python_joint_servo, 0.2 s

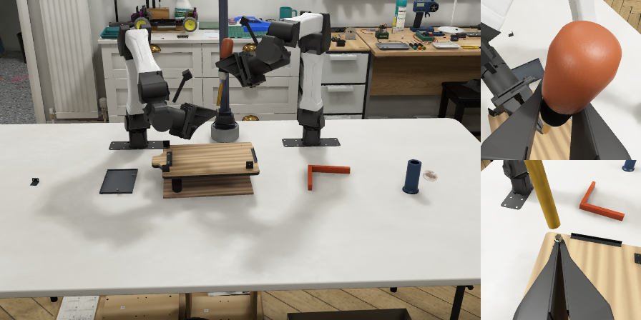R joints 18 7 110 57 21 85, 295 -40 212, -25 90 -36, 92 34 19, 2. L joints 32 1 84 69 29 97, 245 -14 343, -28 -85 -44, -83 44 -34, 29. Camera 1876 -40 835, -90 5 -44, 5 100 0
right.servo_j([0.313, 0.127, 1.924, 0.990, 0.371, 1.476])
right.gripper.move(0.002)
left.servo_j([0.552, 0.023, 1.468, 1.199, 0.509, 1.695])
left.gripper.move(0.029)

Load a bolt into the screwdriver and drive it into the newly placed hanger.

right.gripper.move(0.000)
left.servo_j([0.552, 0.032, 1.468, 1.199, 0.510, 1.695])
left.gripper.move(0.019)
